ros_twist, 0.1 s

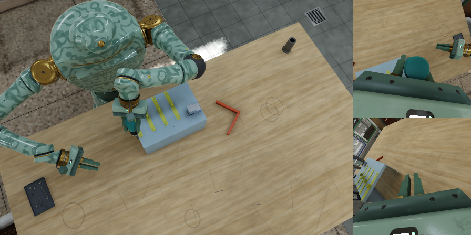R 541 -215 157, 50 69 -52, 62 -71 -34, 10. L 522 -11 365, 41 -24 -88, -50 -86 0, 34. Base. Camera 864 8 1384, -29 13 -95, 43 90 0

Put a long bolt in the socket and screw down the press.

right_twist: {linear: {x: 0.009, y: -0.210, z: -0.072}, angular: {x: -0.31, y: 0.74, z: -0.36}}
right_gripper: {position: 0.010}
left_twist: {linear: {x: -0.090, y: 0.042, z: -0.105}, angular: {x: 0.00, y: 0.00, z: 0.00}}
left_gripper: {position: 0.000}
cmd_vel: {linear: {x: 0.000, y: 0.000}, angular: {z: 0.00}}
